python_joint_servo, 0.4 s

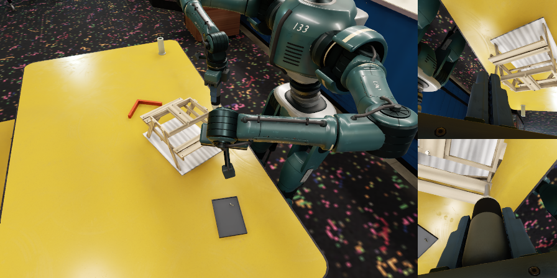R joints 99 31 -103 125 91 -79 137, 328 -76 266, 0 0 -100, -69 -72 0, 36. L joints 104 58 -106 91 133 -87 88, 432 241 349, -29 -50 -81, 86 -50 0, 2. Torso joints 482. Base. Camera 667 712 885, -26 -66 -70, -93 37 0
right.servo_j([1.722, 0.536, -1.803, 2.181, 1.588, -1.372, 2.396])
right.gripper.move(0.036)
left.servo_j([1.817, 1.016, -1.846, 1.580, 2.322, -1.510, 1.540])
left.gripper.move(0.002)
torso.move(0.482)
base.move(0.000, 0.000, 0.000)

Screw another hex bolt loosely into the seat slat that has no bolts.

right.servo_j([1.732, 0.537, -1.809, 2.181, 1.593, -1.367, 1.895])
right.gripper.move(0.000)
left.servo_j([1.824, 1.015, -1.843, 1.578, 2.326, -1.519, 1.545])
left.gripper.move(0.000)
torso.move(0.477)
